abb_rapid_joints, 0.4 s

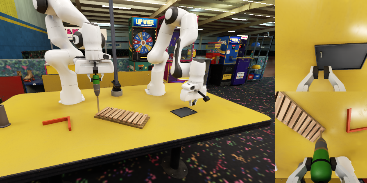R joints 35 -23 -4 159 -2 45 33, 374 -170 234, -1 0 -100, 0 -100 0, 36. L joints -35 17 21 151 -23 15 -163, 472 425 56, 0 0 -100, 15 -99 0, 11. Camera 1155 -175 401, -91 29 -30, 30 95 1
T_ROB_R: MoveAbsJ [35.3,-23.2,-4.5,158.6,-2.2,44.8,32.6], vmax, fine, tool0;
T_ROB_R: g_MoveTo 36.0;
T_ROB_L: MoveAbsJ [-35.3,16.5,21.5,150.9,-23.2,14.9,-163.3], vmax, fine, tool0;
T_ROB_L: g_MoveTo 10.9;

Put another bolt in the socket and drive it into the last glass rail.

T_ROB_R: MoveAbsJ [35.4,-22.3,-4.2,158.6,-2.0,43.9,32.8], vmax, fine, tool0;
T_ROB_R: g_MoveTo 0.1;
